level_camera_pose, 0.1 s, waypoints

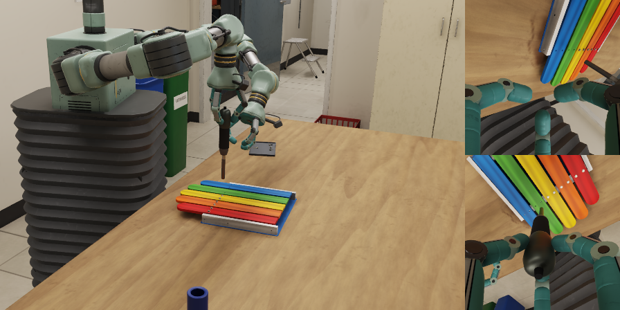R -15 409 1439, -1 100 3, -100 0 -10, 28, tips 0 -25 144, 18 10 143, -18 10 143. L 36 545 1603, -34 75 -56, 50 -37 -79, 27, tips 0 23 132, 18 -11 132, -18 -10 132. Base. Camera 1421, 1 34 94, 100 -2 0
R496602610499600503400500490028t500500500i500500500m500500500 L509636651466575444550463421027t500500500i500500500m500500500 B500500500

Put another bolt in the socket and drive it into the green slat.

R509590630499600508400500492014t499517492i487492493m515488491 L514639678470587460537472412013t500492497i492505495m508505495 B500501500
